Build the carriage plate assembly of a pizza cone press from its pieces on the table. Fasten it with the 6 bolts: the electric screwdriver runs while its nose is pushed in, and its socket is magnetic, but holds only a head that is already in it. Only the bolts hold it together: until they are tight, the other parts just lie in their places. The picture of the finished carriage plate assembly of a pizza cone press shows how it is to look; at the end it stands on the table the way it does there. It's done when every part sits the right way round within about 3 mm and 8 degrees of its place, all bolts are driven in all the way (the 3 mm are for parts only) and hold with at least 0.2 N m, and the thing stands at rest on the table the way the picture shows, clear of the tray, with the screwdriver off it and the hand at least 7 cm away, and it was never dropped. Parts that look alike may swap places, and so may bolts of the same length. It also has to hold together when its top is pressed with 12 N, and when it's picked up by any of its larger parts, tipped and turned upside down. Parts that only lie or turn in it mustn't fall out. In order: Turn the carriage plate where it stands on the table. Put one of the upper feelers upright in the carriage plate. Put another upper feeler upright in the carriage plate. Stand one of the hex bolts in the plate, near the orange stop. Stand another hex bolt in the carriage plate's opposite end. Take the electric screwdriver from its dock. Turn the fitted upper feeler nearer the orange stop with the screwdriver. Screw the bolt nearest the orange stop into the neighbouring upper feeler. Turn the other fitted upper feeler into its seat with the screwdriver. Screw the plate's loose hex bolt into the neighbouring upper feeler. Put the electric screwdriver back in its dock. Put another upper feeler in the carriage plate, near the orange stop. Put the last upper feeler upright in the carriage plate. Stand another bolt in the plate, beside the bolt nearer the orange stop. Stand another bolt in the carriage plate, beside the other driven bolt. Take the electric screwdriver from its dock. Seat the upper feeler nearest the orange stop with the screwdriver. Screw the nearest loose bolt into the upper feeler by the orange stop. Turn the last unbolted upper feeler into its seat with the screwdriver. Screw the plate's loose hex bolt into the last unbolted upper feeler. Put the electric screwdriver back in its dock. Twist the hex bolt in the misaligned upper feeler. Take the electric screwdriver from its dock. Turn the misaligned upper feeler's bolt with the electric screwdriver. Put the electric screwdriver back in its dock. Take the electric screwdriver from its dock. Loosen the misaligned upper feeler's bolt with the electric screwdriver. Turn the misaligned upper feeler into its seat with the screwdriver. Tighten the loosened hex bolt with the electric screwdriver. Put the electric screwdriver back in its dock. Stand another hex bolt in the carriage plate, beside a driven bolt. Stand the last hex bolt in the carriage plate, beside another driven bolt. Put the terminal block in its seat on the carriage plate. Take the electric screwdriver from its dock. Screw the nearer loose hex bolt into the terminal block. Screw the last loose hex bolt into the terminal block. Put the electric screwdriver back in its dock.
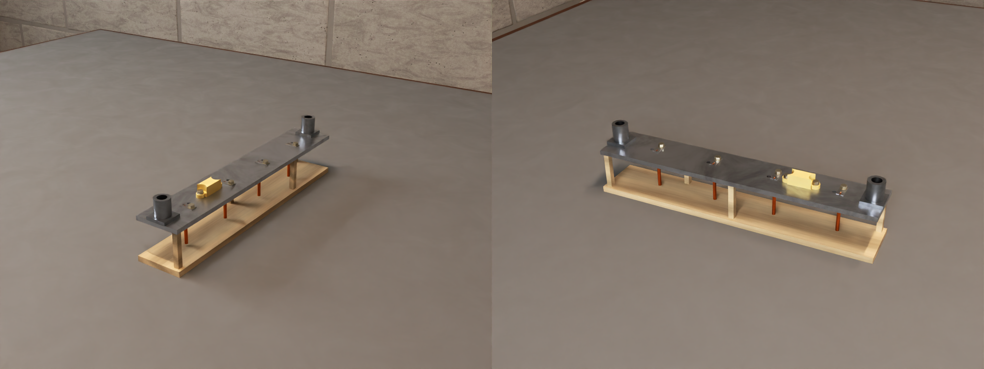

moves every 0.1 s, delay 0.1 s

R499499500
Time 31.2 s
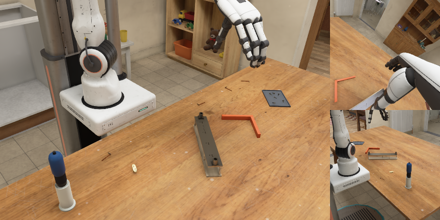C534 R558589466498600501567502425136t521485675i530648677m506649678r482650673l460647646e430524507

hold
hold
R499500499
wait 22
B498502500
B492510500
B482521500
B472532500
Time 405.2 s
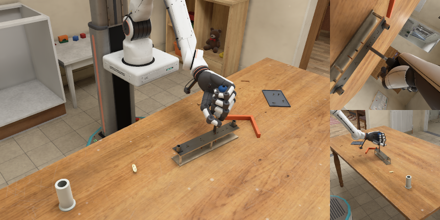C534 R541639444469518407594519473000t549591645i529559591m508556592r487551586l469549581e491536565

hold
hold
hold
hold
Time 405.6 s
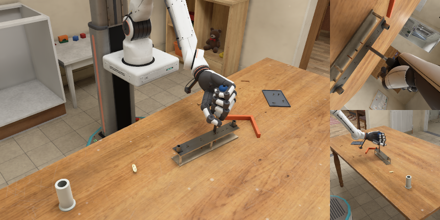C534 R542639444469518407594519472000t549591645i529559591m508556592r486551585l469549581e492536565

hold
Rl499509491
hold
hold
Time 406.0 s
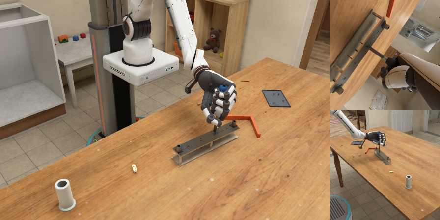C534 R542639444469518407594519472000t549591645i529559591m508556592r486551586l469549581e492536565

hold
hold
hold
hold
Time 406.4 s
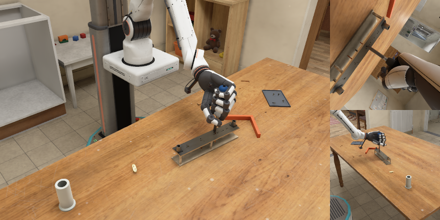C534 R542639444469518407594519472000t549591645i529559591m508556592r486551586l468549581e492536565

Rl500509490
hold
hold
Ri500507492
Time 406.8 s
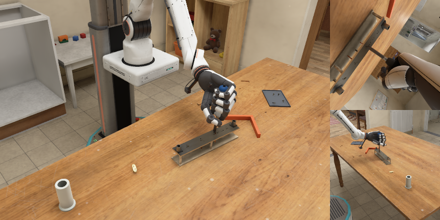C534 R542639444469518407594519472000t549591645i529559591m508556593r486551586l468549581e492536565

hold
Rr498509492
hold
hold
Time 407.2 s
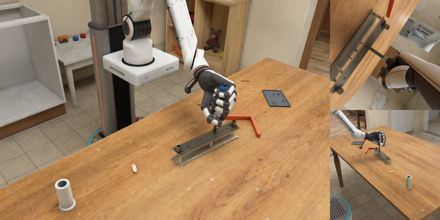C534 R542639444469518407594519472000t549591645i529559591m508556593r486551586l469549581e492536565

Rr499509492
hold
Rl499509490
hold
